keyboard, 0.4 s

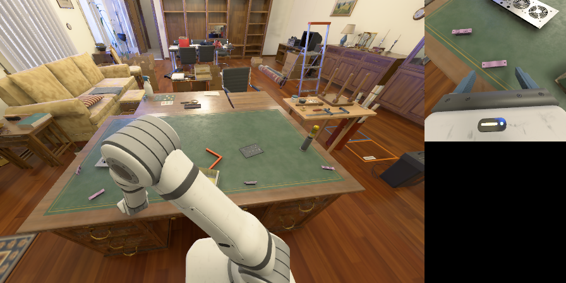R -395 659 339, -54 71 46, 65 1 76, 90. Base. Camera 709, 0 66 75, 100 0 0

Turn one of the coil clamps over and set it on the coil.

> a23 f26 w16
